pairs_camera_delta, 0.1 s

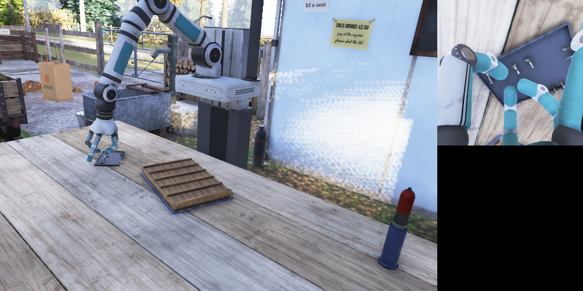R -474 30 1293, -15 94 32, 96 7 26, 20, tips 0 -18 132, 111 -37 130, 10 15 133, -10 15 133, -113 -37 129. Base. Camera 1293, 5 -94 -34

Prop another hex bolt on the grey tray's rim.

position x=+0 y=+0 z=+2 grip=+1 thumb thumb_x=+0 thumb_y=+0 thumb_z=+0 index index_x=+1 index_y=+0 index_z=-1 middle middle_x=+0 middle_y=+0 middle_z=+0 ring ring_x=+0 ring_y=+0 ring_z=+0 little little_x=+0 little_y=+0 little_z=+0 | base forward=+0 left=+0 turn_left=+0.0
